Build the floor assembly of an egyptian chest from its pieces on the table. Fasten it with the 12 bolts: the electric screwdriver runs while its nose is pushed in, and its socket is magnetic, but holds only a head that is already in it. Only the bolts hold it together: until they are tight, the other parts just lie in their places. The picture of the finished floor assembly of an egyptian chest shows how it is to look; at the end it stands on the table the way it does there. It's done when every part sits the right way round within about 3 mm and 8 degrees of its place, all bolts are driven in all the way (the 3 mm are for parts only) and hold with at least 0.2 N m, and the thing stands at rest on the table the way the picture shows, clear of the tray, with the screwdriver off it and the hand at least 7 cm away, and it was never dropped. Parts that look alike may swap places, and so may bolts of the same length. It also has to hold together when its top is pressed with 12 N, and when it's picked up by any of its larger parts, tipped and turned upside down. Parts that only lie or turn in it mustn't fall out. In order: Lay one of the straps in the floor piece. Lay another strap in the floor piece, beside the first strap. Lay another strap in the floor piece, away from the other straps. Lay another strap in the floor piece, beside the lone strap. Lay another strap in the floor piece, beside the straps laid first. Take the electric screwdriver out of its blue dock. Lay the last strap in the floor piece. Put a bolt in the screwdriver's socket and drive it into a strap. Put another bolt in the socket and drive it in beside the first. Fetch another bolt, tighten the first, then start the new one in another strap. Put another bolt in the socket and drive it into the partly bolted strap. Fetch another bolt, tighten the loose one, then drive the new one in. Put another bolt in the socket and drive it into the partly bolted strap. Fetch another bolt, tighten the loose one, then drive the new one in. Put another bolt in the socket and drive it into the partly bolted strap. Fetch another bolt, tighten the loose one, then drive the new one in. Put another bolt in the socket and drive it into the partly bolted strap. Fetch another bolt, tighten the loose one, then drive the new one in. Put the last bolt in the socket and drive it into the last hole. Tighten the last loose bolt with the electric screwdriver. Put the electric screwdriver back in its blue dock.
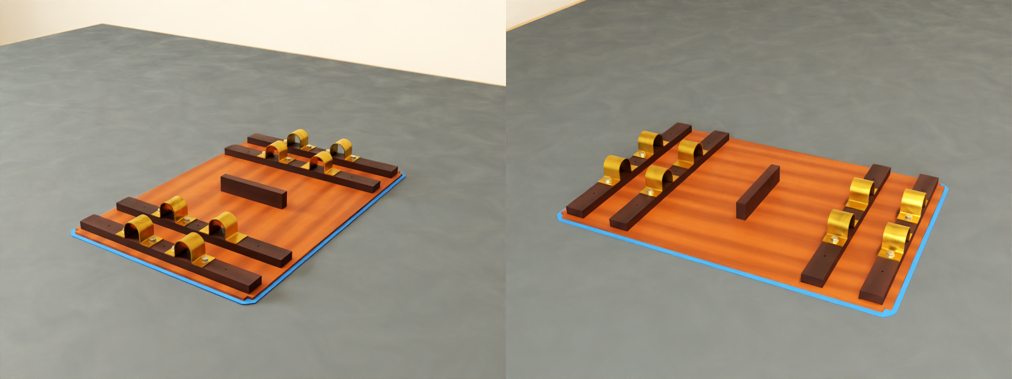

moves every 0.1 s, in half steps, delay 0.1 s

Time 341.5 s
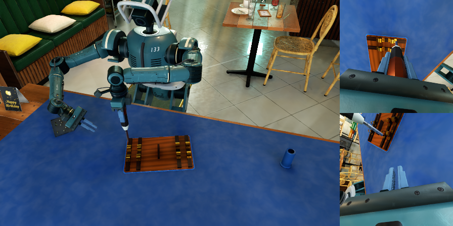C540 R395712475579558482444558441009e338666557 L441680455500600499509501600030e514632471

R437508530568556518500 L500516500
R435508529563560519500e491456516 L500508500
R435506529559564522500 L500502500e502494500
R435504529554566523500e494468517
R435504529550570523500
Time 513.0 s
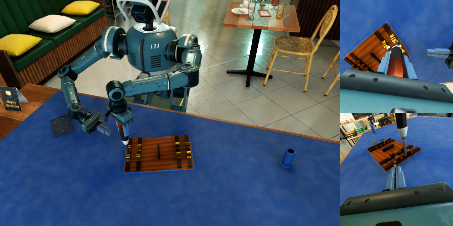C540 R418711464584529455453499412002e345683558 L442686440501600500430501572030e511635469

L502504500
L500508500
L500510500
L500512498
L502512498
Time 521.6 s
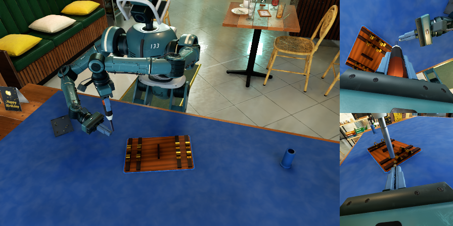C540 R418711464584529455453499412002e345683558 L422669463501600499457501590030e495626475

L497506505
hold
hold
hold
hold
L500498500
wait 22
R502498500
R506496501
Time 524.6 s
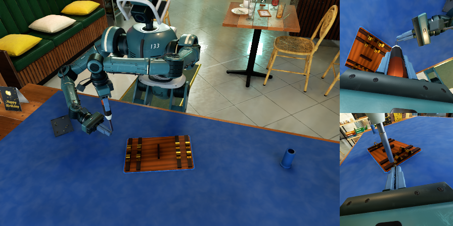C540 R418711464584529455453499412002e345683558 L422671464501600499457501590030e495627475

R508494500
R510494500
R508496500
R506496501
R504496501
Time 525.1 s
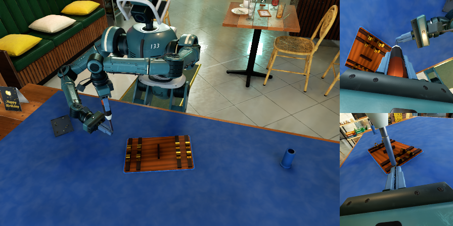C540 R420710464584529454453499412002e345682557 L422671464501600499457501590030e495627475

R502496500
R500496500
R500496500
R500496500 L500498500502506502500
L500498500502512502500
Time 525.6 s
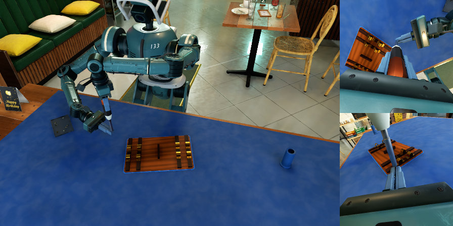C540 R420709464584529455453499412002e345682557 L422670464501600499457501590030e495627475

L500500502500516500500
L498500502500518500500
L498500500500512500500
L500498500
hold
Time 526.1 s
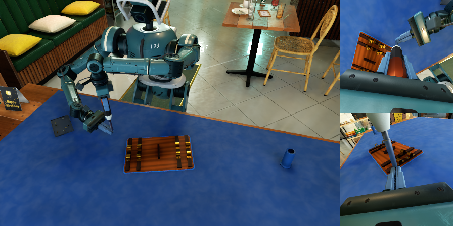C540 R420708464584529454453499412002e345681557 L422670464501600499469501595030e495627475

hold
hold
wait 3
L500498500502502502500
hold
hold
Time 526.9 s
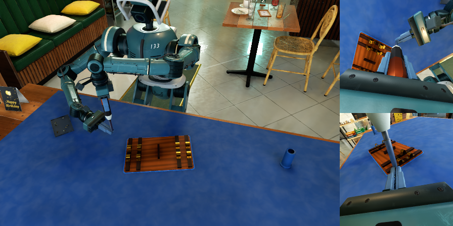C540 R420708464584529454453499412002e345681557 L422670464500600500470500595030e495627474

hold
hold
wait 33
R502502500500500500515
R502502500500500500510
R500500500
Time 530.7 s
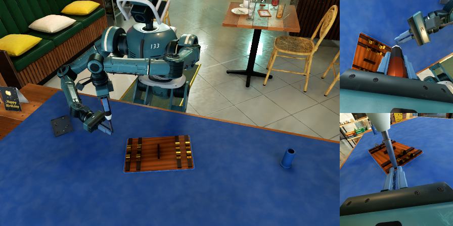C540 R420709464584529455453499412013e345682557 L422670464500600500470500595030e495627474

hold
hold
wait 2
R495502503 L504496499
R488502508 L513494495
R476504516502500502500 L528496485
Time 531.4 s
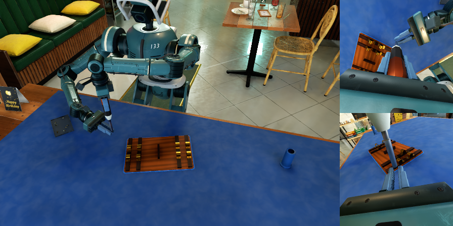C540 R419709465584529454453499412012e345682558 L422670463500600500470500595030e497627474

R463506521505500505500 L542500474
R447508530514502509500 L557506461
R435510538521506517500 L567512451500498498500
R423512546530508524500 L575518444
R414512550535510528500 L575520444
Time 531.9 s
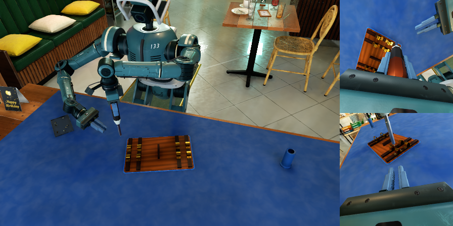C540 R408710471580540456450504413012e340675565 L435672455500600500469500595030e507629471

R412510549537512530500 L570520447
R412512549537514530500 L561520453
R412512551536516532500e488452530 L546524465
R411510553534516532500 L529526479
R410508551534518534500 L514526491
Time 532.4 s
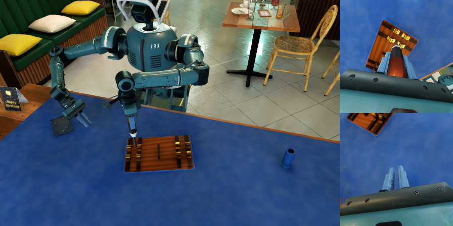C540 R381713487556576468435516425012e334658577 L453679441500600500469500595030e523634469

R408510551532518533500 L503524496
R406508550530520535500 L500518500
R406506552529520537500 L500510502
R410506551527520536500
R417506548524520533500
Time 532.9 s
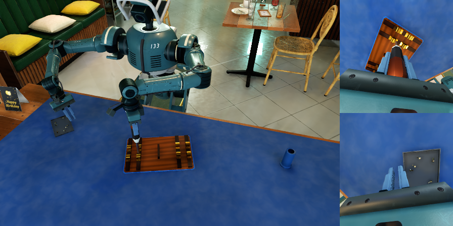C540 R358714500527595484420513442012e333653582 L454685440500600500469500595030e523636469

R430512541519518528500
R449516528514512521500
R470520516509506514500 L500498500
R488522508
R498516502
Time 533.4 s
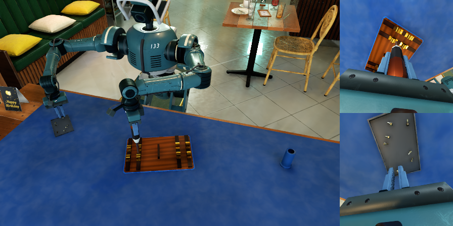C540 R342718509502600497411500455012e333653584 L454685440500600500469500595030e523636469

R500510500500500500500
hold
R502502500
hold
R500500500
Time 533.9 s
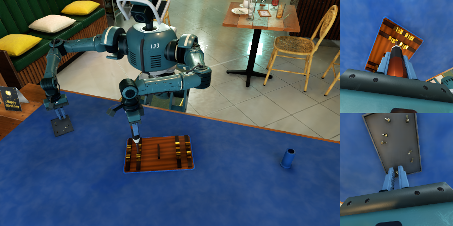C540 R342721509502600498411500455012e333653584 L454685440500600500469500595030e523636469

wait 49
L500500500
L500502500
L500504500
L500504500
L500502500
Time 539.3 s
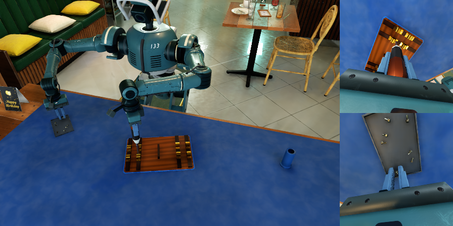C540 R342720509502600497411500455012e333653584 L454686440500600500469500595030e523637469

L500502500
L500502500
L500502502e504494501
L500502502
L500502502
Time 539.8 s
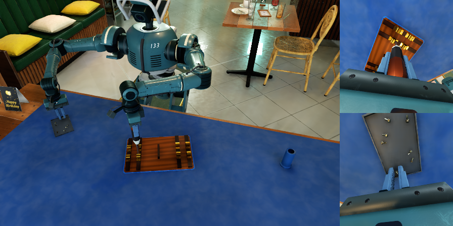C540 R342720509502600497411500455012e333653584 L454687440500600500469501595030e523637469

R500500500 L500498500500500500500
hold
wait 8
R500502502
R502506502
R502508502
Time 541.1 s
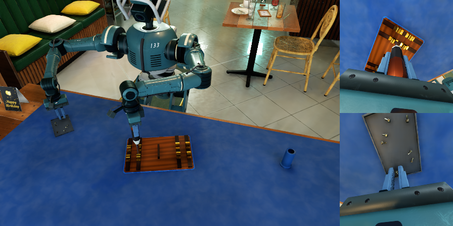C540 R342721509502600497411500455012e333653584 L454687440501600500469501595030e523637469

R502508500
R500506500
R500506500
R500504500
R500502500
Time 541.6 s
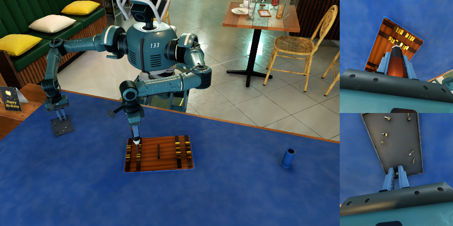C540 R342723509502600498411500455012e333653583 L454687440501600500469501595030e523637469

R500502500500500500495
hold
R500500500
hold
hold
R500500500500500500497
